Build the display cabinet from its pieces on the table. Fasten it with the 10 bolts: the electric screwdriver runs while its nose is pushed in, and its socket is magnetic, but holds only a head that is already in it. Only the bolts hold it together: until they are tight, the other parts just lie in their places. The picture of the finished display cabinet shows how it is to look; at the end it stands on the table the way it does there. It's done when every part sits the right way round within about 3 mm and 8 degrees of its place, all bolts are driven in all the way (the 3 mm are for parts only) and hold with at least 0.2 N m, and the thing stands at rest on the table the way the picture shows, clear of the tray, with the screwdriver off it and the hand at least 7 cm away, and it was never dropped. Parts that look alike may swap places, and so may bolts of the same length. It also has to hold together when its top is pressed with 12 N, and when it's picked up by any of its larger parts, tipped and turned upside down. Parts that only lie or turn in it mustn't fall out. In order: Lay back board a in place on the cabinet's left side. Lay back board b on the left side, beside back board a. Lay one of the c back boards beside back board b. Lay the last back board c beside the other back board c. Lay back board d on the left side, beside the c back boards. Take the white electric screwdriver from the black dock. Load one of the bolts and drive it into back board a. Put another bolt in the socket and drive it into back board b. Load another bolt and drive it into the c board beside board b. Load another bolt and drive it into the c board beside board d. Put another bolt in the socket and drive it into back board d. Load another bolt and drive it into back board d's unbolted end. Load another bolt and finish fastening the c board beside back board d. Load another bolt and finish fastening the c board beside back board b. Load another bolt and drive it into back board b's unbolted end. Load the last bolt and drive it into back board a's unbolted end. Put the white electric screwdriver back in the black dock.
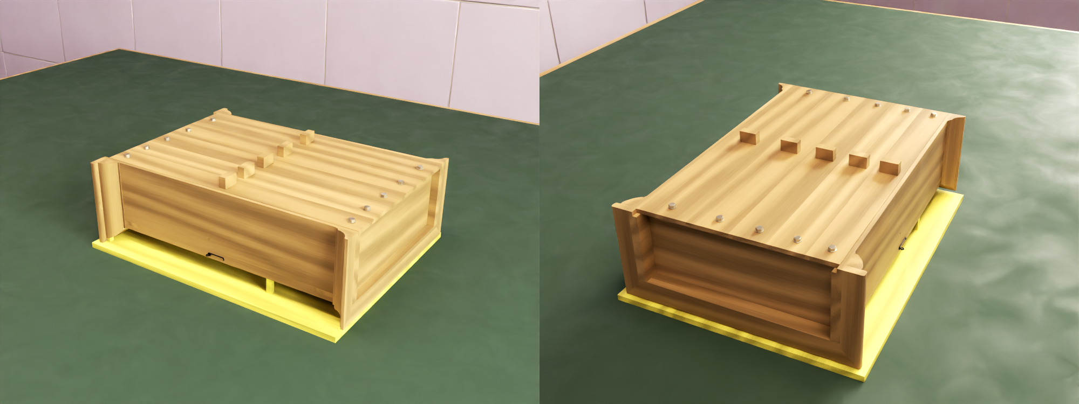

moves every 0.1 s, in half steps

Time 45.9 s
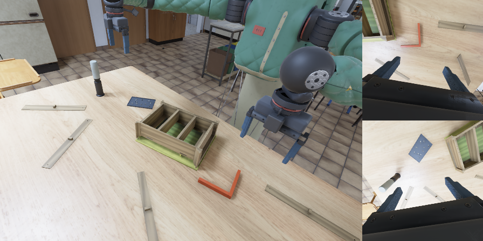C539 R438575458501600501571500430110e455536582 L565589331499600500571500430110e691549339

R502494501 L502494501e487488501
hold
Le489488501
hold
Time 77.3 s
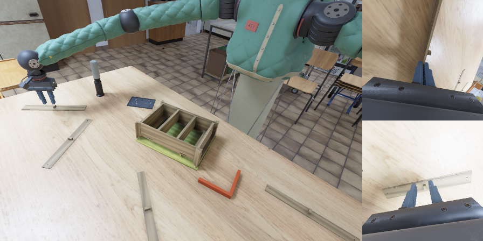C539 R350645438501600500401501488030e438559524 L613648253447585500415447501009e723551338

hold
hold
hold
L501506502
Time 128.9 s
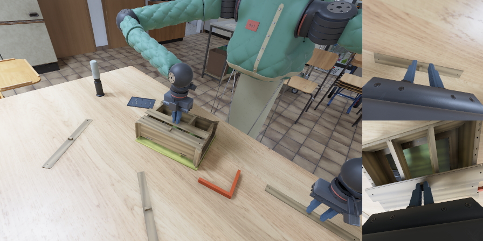C539 R507629401500600501588500453006e441556505 L625646315500600500421500561030e737537345

R502510507520500489500
R502514507519498491500
R501512504
R498506501
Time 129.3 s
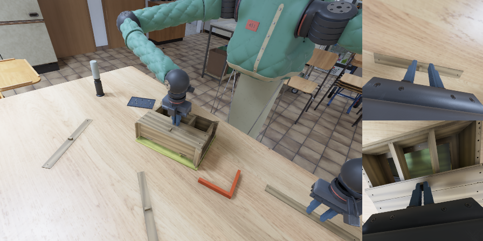C539 R507632401506599512589500454006e442558502 L625646315500600500421500561030e737537345

R498500499
R496500499498502501500
R496500499496502501500
R494500500495502503500
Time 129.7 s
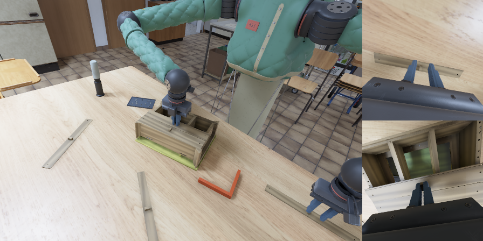C539 R507632401505599511589500454006e442558502 L625645315500600500421500561030e737537345

R493498502493502504500
R493498502491502504500
R493498502491502504500
R497498503490500506500
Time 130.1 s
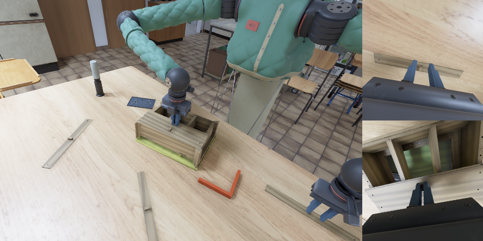C539 R506632401503600506588500453006e442558505 L625646315500600500421500561030e737537345

R503498505490500506500
R505498503
R504500501498500501500
hold
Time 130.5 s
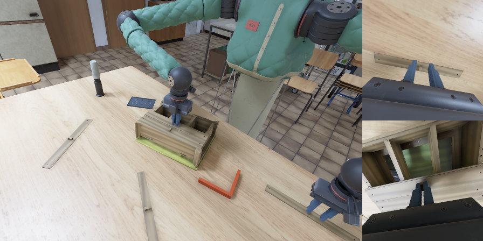C539 R507632401500600501588501453006e441558506 L625645315500600500421500561030e737537345

R499500502
R499500504
hold
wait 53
R501498504498498499500
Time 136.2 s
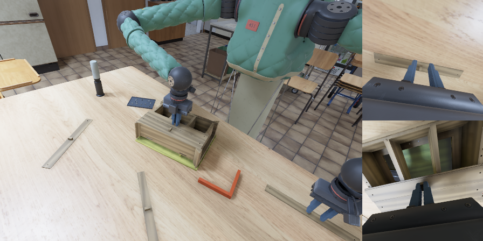C539 R507632401500600501588500453006e441558506 L625646315500600500421500561030e737537345

R500498506
R497498505
hold
R496498501
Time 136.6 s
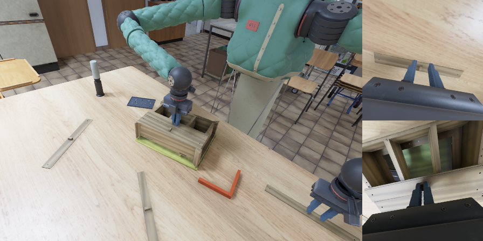C539 R507632401500600500588500453006e441558507 L625646315500600500421500561030e737537345

R498498499
R502498499
R504498501
R505498503
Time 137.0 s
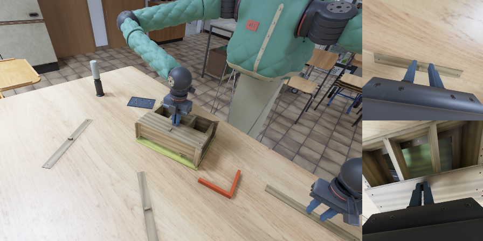C539 R507632401500600500588500453006e441558506 L625645315500600500421500561030e737537345

R504498507
R504498509
hold
R502498507
R501498504
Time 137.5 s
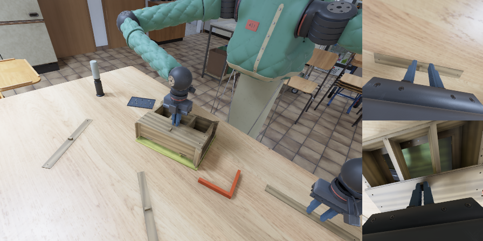C539 R507632401500600499588500453006e441558506 L625646315500600500421500561030e737537345

hold
hold
hold
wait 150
R501498504501500498523
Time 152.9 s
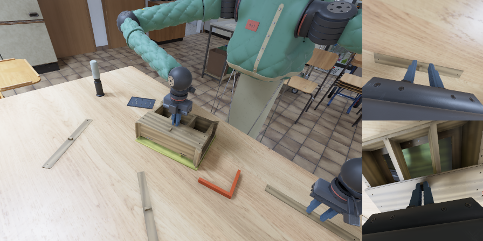C539 R507632401500600500588500453006e441558506 L625646315500600500421500561030e737537345

hold
hold
hold
R499494502 L501498504
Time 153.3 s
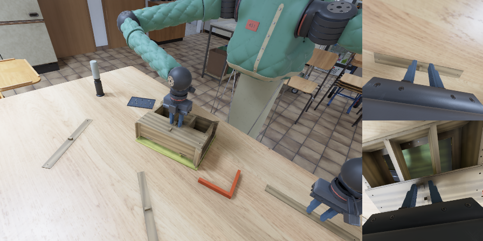C539 R507632402501600500588500453029e441558507 L625646315500600500421500561030e737537345

R499484504 L504504509
R495470503 L508510517
R486456498499502502500e495474495 L514520524
R468450496500506500500 L518528527498500499500
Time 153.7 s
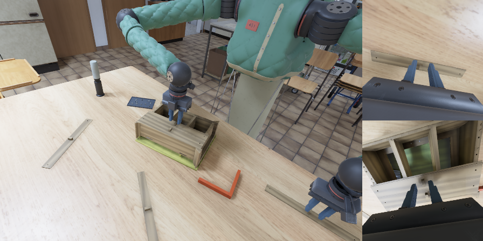C539 R505627401500600500588500453029e440555507 L627649318500600500421500561030e738537346

R438456494500514500500 L514530526
R409470492500522500500 L509526521
R393484490500528500500 L505520512
R391494490500532500500 L503514505
